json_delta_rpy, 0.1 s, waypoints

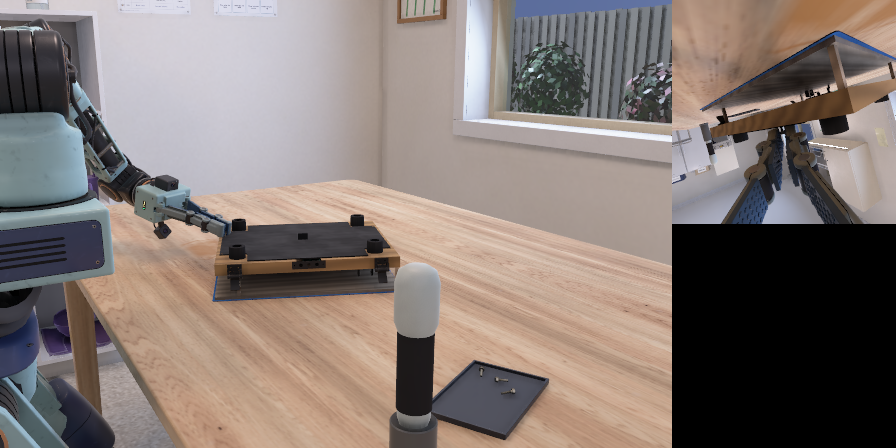R 371 297 78, 45 -86 -23, 89 46 0, 6. Base. Camera -43 -867 375, 48 84 -24, 87 -50 -1

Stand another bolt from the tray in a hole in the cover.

{"arm": {"position": {"x": 1.2, "y": -2.4, "z": 2.2}, "rotation": {"roll": 5.6, "pitch": 3.0, "yaw": 0.1}, "grip": 0.15}, "base": {"forward": -0.2, "left": -0.1, "turn_left": 0.0}}
